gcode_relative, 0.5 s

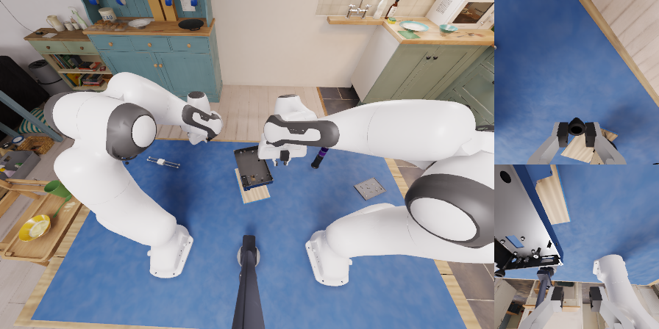R 348 -128 265, -36 -4 -93, 12 -99 0, 30. L 564 244 166, 1 0 -100, 71 -70 1, 19. Camera -89 3 901, 55 2 -83, 4 -100 0

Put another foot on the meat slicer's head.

T1 G91 G1 X57.0 Y-101.3 Z-1.9 A1.2 B-10.1 C-0.2 S29.7
T2 G91 G1 X-57.5 Y-88.0 Z58.8 A0.0 B0.0 C0.0 S13.9
